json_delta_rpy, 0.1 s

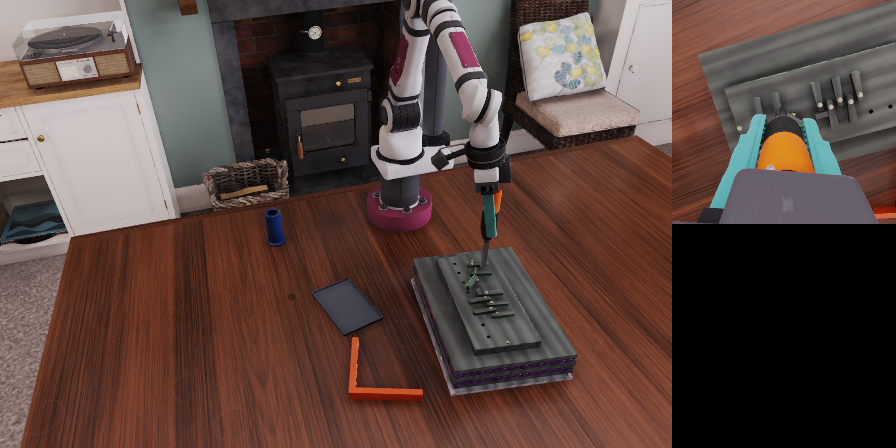R 382 45 978, 8 15 -98, 89 -45 0, 30. Camera 1127 -416 1604, -79 17 -59, 25 97 -5

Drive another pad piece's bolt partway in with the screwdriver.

{"arm": {"position": {"x": -0.1, "y": 0.3, "z": 0.2}, "grip": 0.00}}
